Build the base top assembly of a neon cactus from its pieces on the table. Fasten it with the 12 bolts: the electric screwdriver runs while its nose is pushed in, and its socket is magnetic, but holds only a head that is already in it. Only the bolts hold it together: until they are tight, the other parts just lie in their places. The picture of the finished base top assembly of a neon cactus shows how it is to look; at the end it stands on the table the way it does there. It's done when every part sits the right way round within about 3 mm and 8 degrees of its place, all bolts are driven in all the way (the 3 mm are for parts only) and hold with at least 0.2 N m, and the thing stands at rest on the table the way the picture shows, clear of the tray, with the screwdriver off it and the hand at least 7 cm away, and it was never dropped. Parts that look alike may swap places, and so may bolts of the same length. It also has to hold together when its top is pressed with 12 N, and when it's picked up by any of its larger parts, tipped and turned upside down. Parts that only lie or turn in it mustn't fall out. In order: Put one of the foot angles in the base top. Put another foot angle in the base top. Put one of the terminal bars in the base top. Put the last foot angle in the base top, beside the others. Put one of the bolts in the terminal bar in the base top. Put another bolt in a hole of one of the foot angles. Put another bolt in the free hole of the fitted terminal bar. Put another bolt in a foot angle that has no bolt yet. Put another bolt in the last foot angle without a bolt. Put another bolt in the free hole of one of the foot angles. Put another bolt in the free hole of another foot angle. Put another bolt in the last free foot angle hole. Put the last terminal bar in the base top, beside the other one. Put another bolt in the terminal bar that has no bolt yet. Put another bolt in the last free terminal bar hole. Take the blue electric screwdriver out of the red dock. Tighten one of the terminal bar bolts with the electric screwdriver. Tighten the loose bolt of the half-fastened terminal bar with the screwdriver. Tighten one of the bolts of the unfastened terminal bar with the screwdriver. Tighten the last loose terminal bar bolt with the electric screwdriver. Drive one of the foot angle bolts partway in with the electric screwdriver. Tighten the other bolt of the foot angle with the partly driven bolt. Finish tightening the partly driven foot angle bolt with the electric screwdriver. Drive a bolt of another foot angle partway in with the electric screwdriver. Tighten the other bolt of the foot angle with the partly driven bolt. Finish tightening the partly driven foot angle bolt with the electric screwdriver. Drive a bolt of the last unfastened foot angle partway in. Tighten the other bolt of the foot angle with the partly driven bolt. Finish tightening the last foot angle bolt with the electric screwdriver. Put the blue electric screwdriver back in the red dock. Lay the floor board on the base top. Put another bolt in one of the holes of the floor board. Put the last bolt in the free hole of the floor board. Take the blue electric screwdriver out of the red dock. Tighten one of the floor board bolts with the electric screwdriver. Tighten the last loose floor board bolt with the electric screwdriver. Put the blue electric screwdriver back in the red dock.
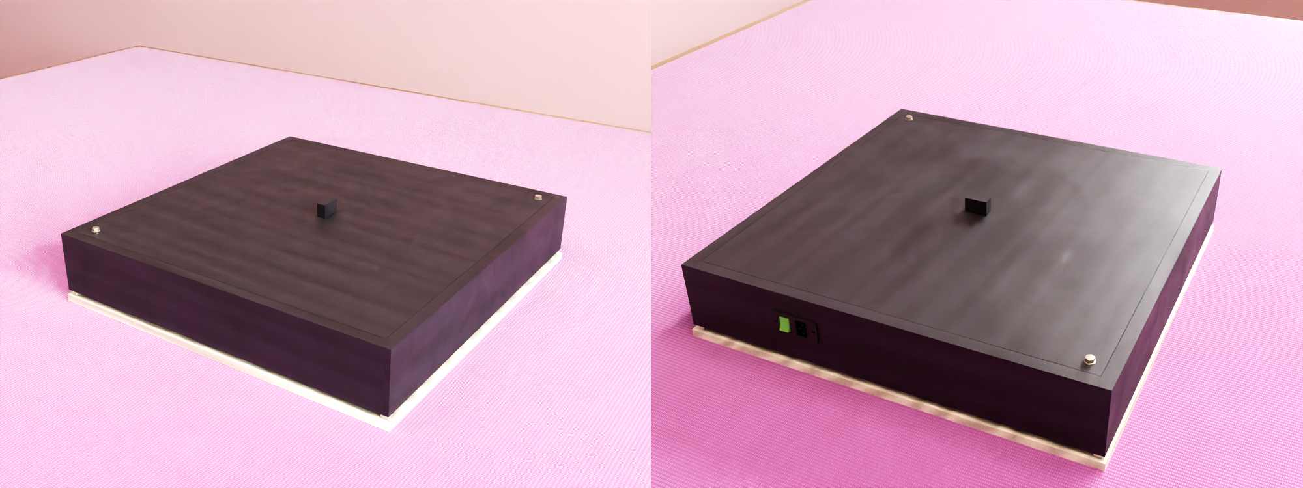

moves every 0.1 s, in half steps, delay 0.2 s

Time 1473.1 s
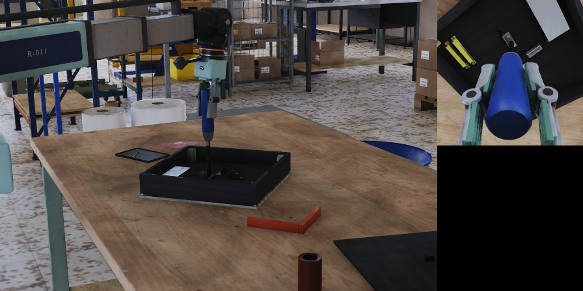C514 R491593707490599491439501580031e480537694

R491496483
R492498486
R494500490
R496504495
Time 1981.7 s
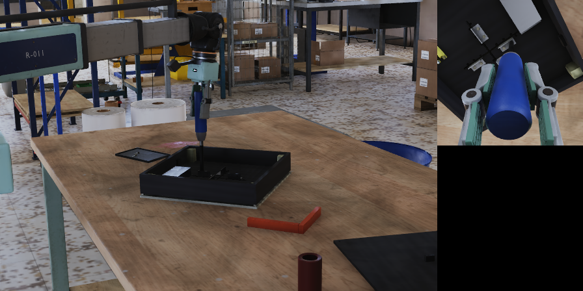C514 R486596722490599491440501580031e476540708

R523496492
R526498491
R520498493
R515498494
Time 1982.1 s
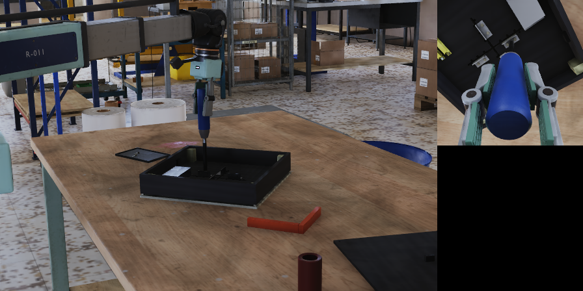C514 R488595721490599491440501580031e478539707

R508500498
hold
hold
R501500498
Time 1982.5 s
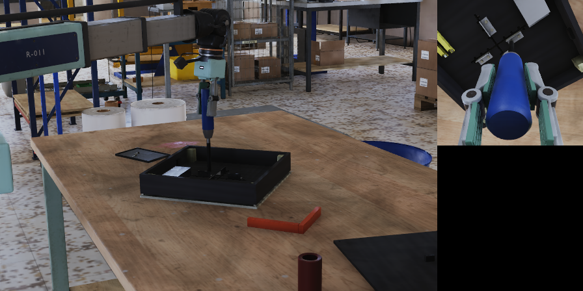C514 R490595720490599491440501580031e480539707

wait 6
R499498502
hold
hold
hold
hold
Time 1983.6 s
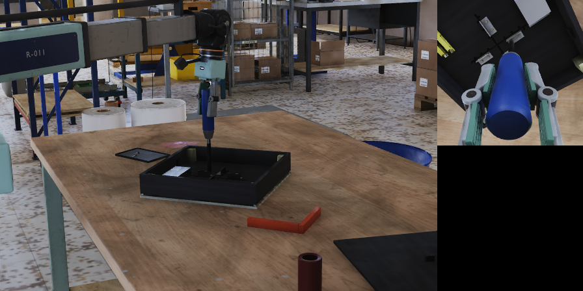C514 R491595720490599491440501580031e480539707

hold
hold
hold
R498498499
R496498500
hold
R496498500
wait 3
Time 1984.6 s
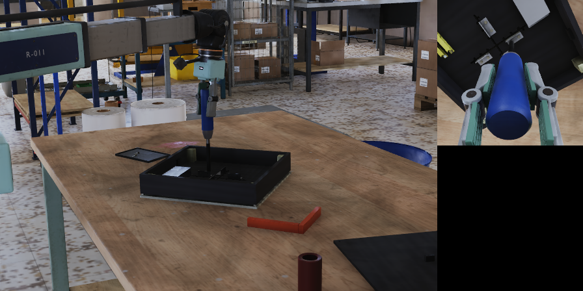C514 R490595720490599491440501580031e480539707

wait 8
R501498498
R503498499
hold
hold
hold
hold
hold
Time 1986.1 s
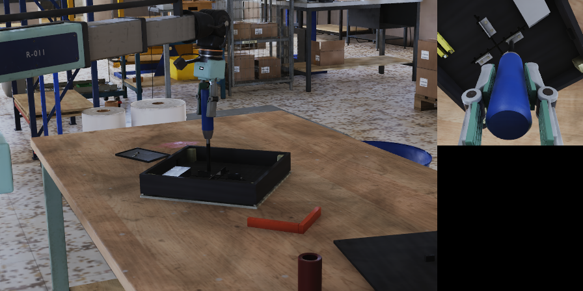C514 R490595720490599491440501580031e480539706

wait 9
R500502500
R500506500
R500510500
R500512500
R500514500
hold
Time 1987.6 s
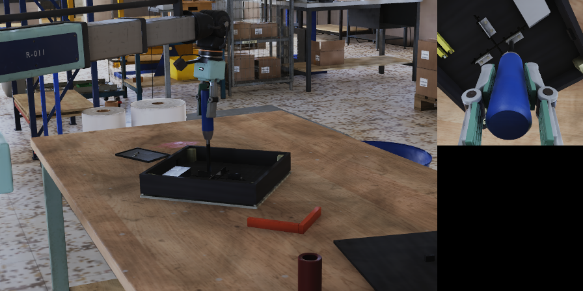C514 R490595720490599492440501580031e480539707

R500508500
R500506500
hold
R500508500
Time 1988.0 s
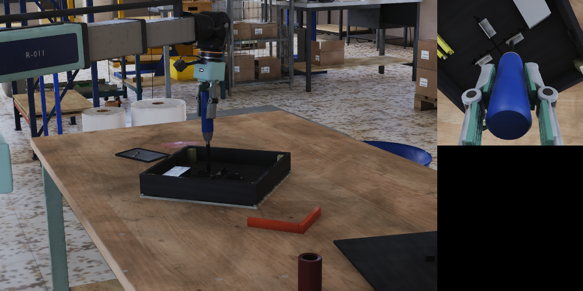C514 R490596720490599491440501580031e480540707

hold
R502510501
hold
hold
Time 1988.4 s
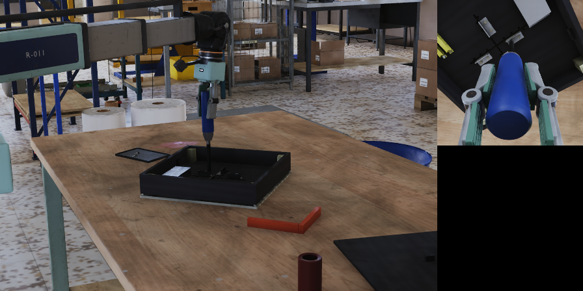C514 R490596720491599491440501580031e480540706

hold
hold
hold
R499510502
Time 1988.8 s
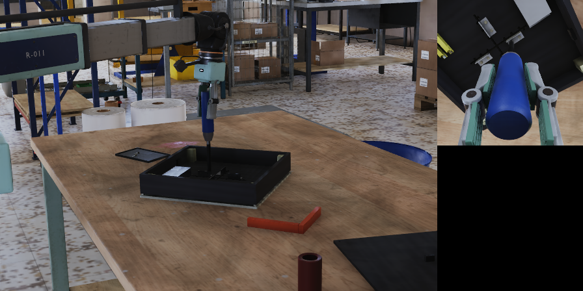C514 R490596720491599491440502580031e480540707

R502510501
hold
hold
hold
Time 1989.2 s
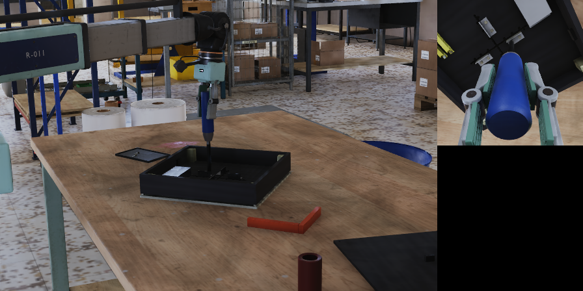C514 R490596720491599491440501580031e480540706

hold
hold
R499510502
hold
